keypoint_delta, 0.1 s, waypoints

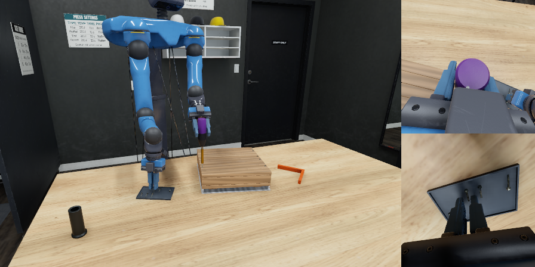R -210 527 923, -3 99 -17, 98 0 -19, 12. L 7 292 949, 14 63 -76, -98 0 -18, 41. Base. Camera 1317, 0 30 95, 100 1 0

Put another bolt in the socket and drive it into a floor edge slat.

R500505499500501502500501502 L500501501510501502491501499 B500500500
